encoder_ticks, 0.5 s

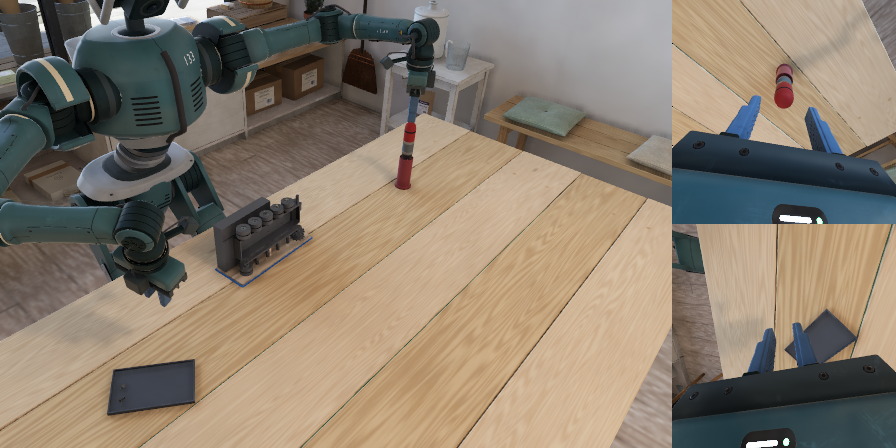R joints 78 55 -76 94 -80 100 -66, 435 -276 152, -26 15 -95, 94 28 -21, 24. L joints 116 82 -107 84 -87 99 -146, 404 543 231, 0 -1 -100, -54 84 -1, 60. Torso joints 352. Base. Camera 1121 -616 850, -51 62 -60, 75 66 4
2931,2678,1182,3115,1136,3191,1297,24,3366,2981,835,3004,1058,3177,392,60,352,0,0,2048

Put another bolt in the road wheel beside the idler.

2846,2793,1149,3144,936,3010,1338,24,3366,2981,835,3003,1058,3177,392,60,352,0,0,2048
